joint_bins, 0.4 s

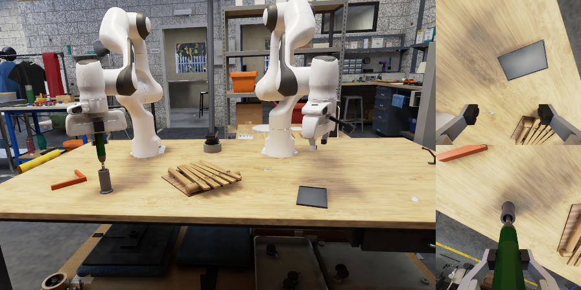R joints 52 0 -50 141 0 39 -34, 539 -343 199, 1 0 -100, -59 80 -1, 29. L joints -19 1 9 143 0 36 -135, 520 440 180, -1 0 -100, 82 -57 -1, 80. Camera 1460 198 436, -96 -11 -26, -10 99 -4

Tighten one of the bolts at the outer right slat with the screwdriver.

139 99 130 114 99 164 160 0 128 128 128 128 128 128 128 255
